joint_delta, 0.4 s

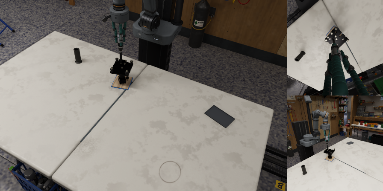R joints -26 38 4 94 -30 100 129, 483 13 298, 0 1 -100, -14 99 1, 32. Torso joints 687. Base. Camera 1547 648 1098, -65 -29 -71, -44 90 4

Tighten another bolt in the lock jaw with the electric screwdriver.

R499501501503501497501468 B500500500
